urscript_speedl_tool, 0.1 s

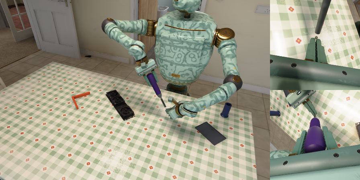R 107 571 878, 46 86 -21, -87 38 -33, 37. L 205 745 832, -36 65 66, 74 -23 63, 2. Base. Camera 821, 0 58 81, 100 -1 0

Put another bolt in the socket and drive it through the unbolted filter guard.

speedl(in_tool([0.000, 0.000, 0.000, 0.00, 0.00, 0.00]), a=5) # right
rq_move(192) # right
speedl(in_tool([0.000, 0.000, 0.000, 0.00, 0.00, 0.00]), a=5) # left
rq_move(255) # left
set_base([0.000, 0.000, 0.00])
